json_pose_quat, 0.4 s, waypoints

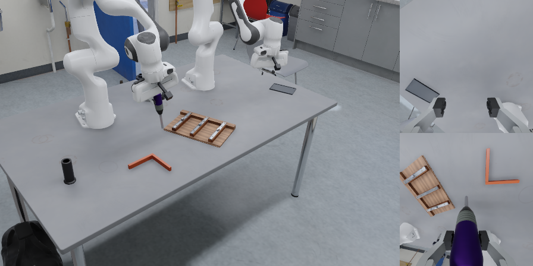R 469 -286 277, -5 19 -98, -7 -98 -19, 35. L 472 441 214, 0 0 -100, -42 -91 0, 60. Camera 1582 -1088 986, -61 58 -54, 67 74 4
{"right": {"position": [0.469, -0.286, 0.277], "rotation": [0.096, -0.994, 0.033, 0.026], "gripper": 0.035}, "left": {"position": [0.472, 0.441, 0.214], "rotation": [0.002, 0.977, -0.213, 0.001], "gripper": 0.060}}

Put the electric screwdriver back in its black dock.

{"right": {"position": [0.442, -0.431, 0.293], "rotation": [0.054, -0.985, 0.160, 0.020], "gripper": 0.000}, "left": {"gripper": 0.059}}
